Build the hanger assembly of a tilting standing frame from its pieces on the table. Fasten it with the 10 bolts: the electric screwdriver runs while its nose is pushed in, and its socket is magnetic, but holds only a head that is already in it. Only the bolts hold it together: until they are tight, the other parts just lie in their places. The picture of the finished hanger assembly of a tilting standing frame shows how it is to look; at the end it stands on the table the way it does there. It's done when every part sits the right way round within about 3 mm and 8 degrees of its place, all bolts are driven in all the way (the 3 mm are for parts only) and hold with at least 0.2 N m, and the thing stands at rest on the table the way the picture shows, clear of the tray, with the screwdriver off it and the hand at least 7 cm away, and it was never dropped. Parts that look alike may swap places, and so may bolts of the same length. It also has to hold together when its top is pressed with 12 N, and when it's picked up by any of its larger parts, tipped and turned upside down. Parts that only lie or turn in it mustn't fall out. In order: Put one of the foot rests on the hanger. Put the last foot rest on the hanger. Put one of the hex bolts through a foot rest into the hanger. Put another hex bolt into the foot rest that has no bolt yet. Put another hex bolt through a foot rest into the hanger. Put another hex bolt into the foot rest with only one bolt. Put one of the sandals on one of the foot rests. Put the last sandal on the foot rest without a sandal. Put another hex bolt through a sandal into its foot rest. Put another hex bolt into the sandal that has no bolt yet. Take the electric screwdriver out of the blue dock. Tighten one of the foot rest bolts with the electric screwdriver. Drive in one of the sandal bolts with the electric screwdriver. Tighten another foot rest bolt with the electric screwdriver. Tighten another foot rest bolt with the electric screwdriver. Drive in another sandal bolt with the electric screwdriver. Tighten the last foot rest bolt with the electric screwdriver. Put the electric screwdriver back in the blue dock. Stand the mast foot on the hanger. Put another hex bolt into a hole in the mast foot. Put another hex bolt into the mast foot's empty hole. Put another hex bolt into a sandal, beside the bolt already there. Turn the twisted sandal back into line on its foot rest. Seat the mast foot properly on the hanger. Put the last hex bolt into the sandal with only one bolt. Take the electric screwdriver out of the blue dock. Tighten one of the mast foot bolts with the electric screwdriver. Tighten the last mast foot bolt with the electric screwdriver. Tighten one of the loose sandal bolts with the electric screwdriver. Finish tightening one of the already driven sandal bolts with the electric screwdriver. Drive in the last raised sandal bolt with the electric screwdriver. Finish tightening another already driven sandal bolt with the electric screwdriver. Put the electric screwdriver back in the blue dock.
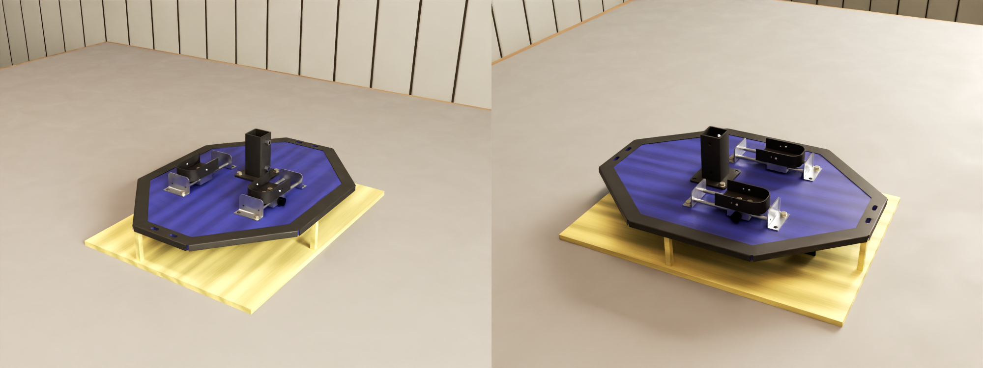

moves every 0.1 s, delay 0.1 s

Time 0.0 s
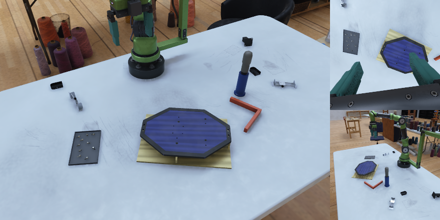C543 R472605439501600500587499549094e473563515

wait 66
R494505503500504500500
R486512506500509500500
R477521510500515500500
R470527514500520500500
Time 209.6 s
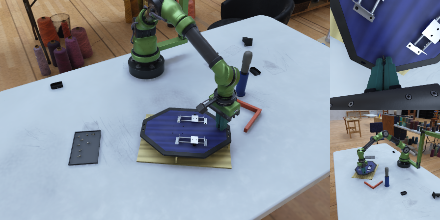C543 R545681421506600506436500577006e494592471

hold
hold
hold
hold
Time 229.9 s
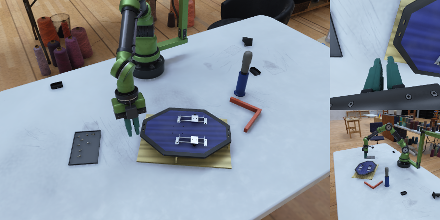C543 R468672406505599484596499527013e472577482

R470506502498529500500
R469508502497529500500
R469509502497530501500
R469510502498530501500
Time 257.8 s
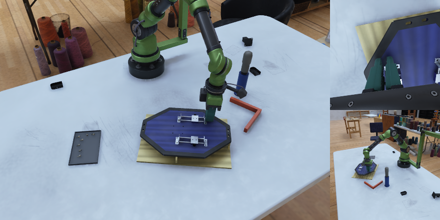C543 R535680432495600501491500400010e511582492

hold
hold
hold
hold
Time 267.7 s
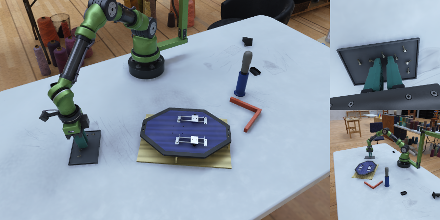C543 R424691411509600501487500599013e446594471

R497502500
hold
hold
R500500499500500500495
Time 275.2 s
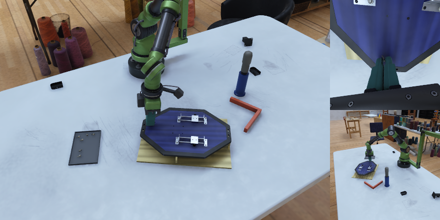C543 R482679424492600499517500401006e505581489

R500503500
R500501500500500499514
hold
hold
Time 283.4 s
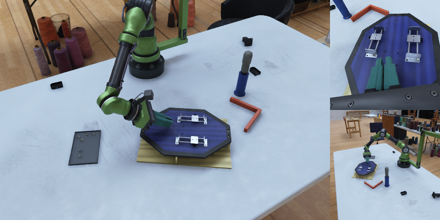C543 R502674419578561516520500402006e476593466

R536498485496509529500
R534496486496509529500
R533496487497508529500
R533496487499509529500
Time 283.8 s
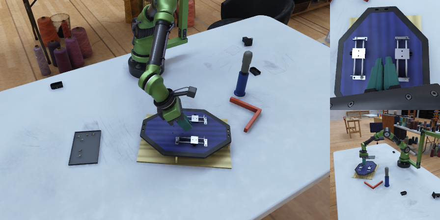C543 R517673413546589504508500400006e498586478

R532497487499509529500
R530498488500509528500
R526503490501508524500
R517512494501505515500
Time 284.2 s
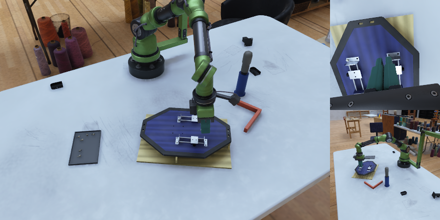C543 R531672408506600500495501400006e517594483

R509516497500502507500
R503510499
hold
hold
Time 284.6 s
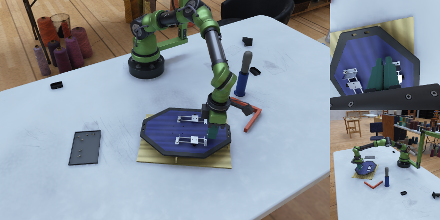C543 R534676407496600500492500400006e523603482

hold
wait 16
R498501498
R496503495
R496505495
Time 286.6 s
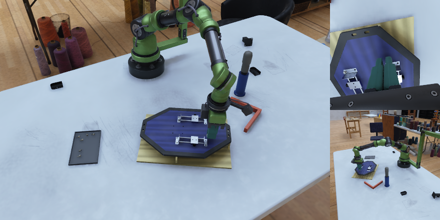C543 R534676407496600500492500400006e523603481

R498506498
R501505500
R501504501
R500503500
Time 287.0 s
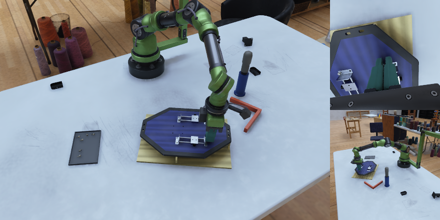C543 R533679406496600501492500400006e523604480

R500503500
hold
hold
hold
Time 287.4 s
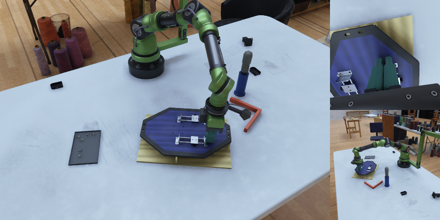C543 R533679406496600500492500400006e523604480

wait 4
R500502501
hold
R500502502
R500503503
hold
R500502502
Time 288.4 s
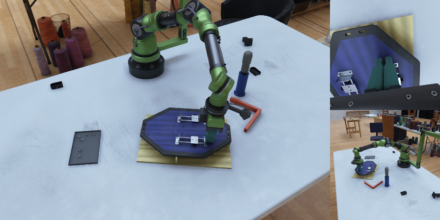C543 R533679406496600500492500400006e523604481

hold
R500500501
R500500500
hold
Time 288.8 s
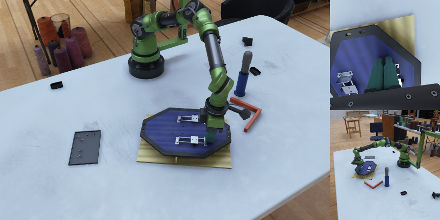C543 R533680406496600500492500400006e523604481

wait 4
R500501500
hold
R500502500
hold
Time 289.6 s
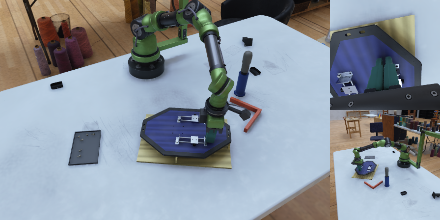C543 R533680406496600501492500400006e523604481

R500501500500500500515
R500501500500500500504
hold
hold
hold
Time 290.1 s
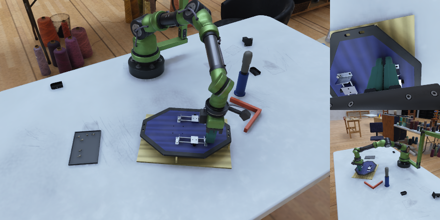C543 R533681406496600500492500400008e523604480

hold
hold
hold
hold
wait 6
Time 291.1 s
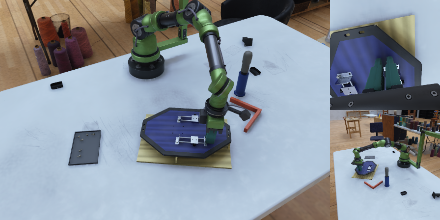C543 R533681406496600500492500400010e523605480

hold
hold
hold
hold
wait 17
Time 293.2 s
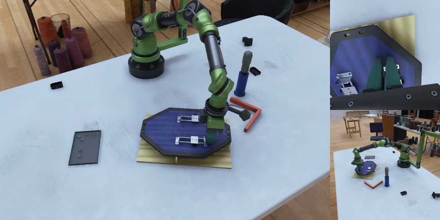C543 R533681406496600500492500400010e523605480

hold
hold
hold
hold
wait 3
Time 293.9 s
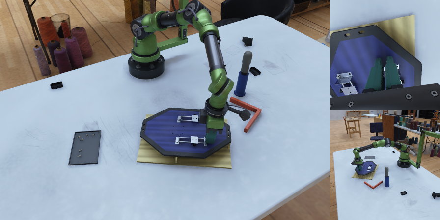C543 R533681406496600500492500400010e523605480

hold
hold
hold
hold
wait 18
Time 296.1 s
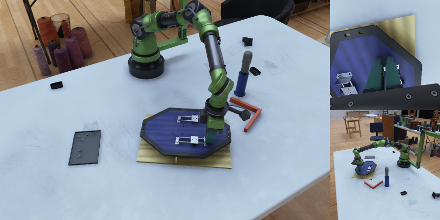C543 R533681406496600500492500400010e523605480

hold
hold
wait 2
R500497500
R500492501
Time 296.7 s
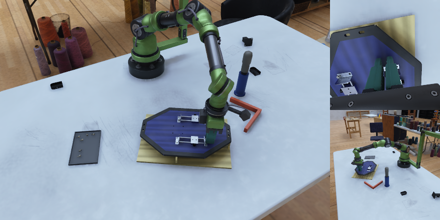C543 R533681406496600500492500400010e523605480

R500486500
R499479500
R490478503
R475485510500499498500
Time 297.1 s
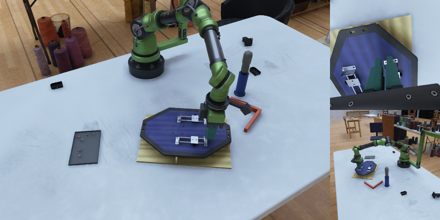C543 R531673407496600500492500400010e522600482

R461492516500497497500
R453495520500496497500e486471515
R451496521500496497531
R450496522500496496500
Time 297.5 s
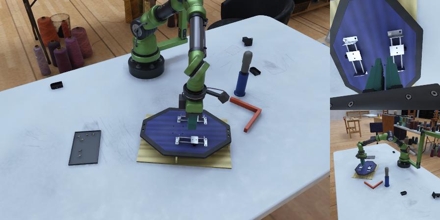C543 R515670413500600500496500400010e517591487

R449496522501496496500
R448495522501496497500
R448495522500496497500
R449496522500497497500
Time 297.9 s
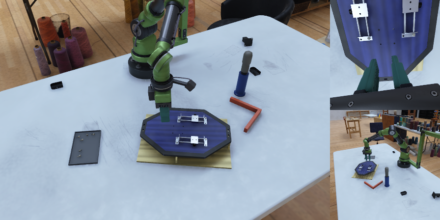C543 R493668422506600500502500400035e507580491

R450497521501497497500
R450497521501496496500
R450498522501496496500
R450499523501496496500
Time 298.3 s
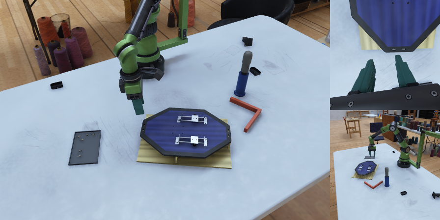C543 R471667432512599500507499400041e494573494

R451500523501496496500
R452501524501496496500
R453502526501496497500
R452502528501495497500
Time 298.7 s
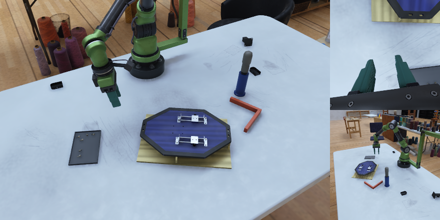C543 R450667442518598502513500401041e483571493

R452503529501495496500
R452504530501496496500
R454505530501496496500
R455505532501495496500
